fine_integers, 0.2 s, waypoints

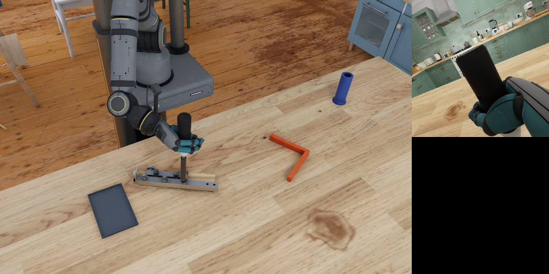R 530 -64 179, 30 89 -35, 94 -33 -3, 0, tips 12 39 101, 18 37 102, 4 37 102. Base. Camera 1116 -384 846, -62 36 -70, 49 87 1
52968,-6430,17943,-17603,-12183,-11917,0,1213,3902,10101,1754,3742,10241,398,3672,10184,0,0,0

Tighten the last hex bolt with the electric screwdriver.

52890,-6477,17581,-17573,-12131,-11935,0,2309,6188,8719,1468,1103,8221,423,3087,9810,0,1,0
